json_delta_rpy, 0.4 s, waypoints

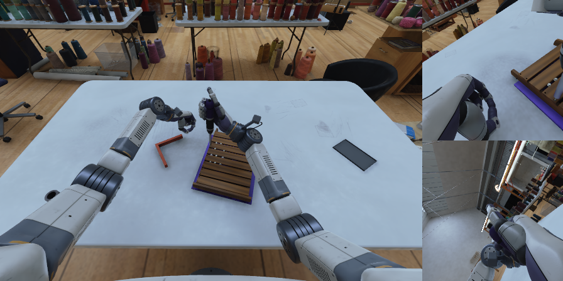R 602 55 258, -19 94 29, 97 13 22, 0, tips 65 97 78, 22 46 85, 5 43 80, -11 41 76, -29 45 71. L 692 93 54, -17 -30 -94, -87 50 0, 0, tips 18 -41 106, 20 -52 107, 7 -45 62, -10 -43 56, -22 -42 51. Base. Head 0 49. Camera 128 0 647, 65 0 -76, 0 -100 0

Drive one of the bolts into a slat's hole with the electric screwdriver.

{"right": {"position": {"x": -2.1, "y": -1.1, "z": 0.1}, "rotation": {"roll": 0.2, "pitch": 0.0, "yaw": 0.0}, "thumb": {"thumb_x": -0.3, "thumb_y": -1.1, "thumb_z": 2.0}, "index": {"index_x": 0.1, "index_y": -0.6, "index_z": -4.0}, "middle": {"middle_x": 0.0, "middle_y": 0.6, "middle_z": -5.6}, "ring": {"ring_x": -0.1, "ring_y": 0.8, "ring_z": -4.6}, "little": {"little_x": -0.1, "little_y": -0.1, "little_z": -1.6}}, "left": {"position": {"x": -0.1, "y": 0.0, "z": 0.1}, "thumb": {"thumb_x": 0.8, "thumb_y": -4.9, "thumb_z": -2.5}, "index": {"index_x": 0.5, "index_y": 4.7, "index_z": -2.4}, "middle": {"middle_x": 0.0, "middle_y": 0.0, "middle_z": -0.1}, "ring": {"ring_x": -0.1, "ring_y": 0.4, "ring_z": 0.0}, "little": {"little_x": 0.4, "little_y": 0.3, "little_z": 0.3}}, "base": {"forward": 0.0, "left": 0.2, "turn_left": 0.0}, "head": {"pan": 0.1, "tilt": 0.0}}
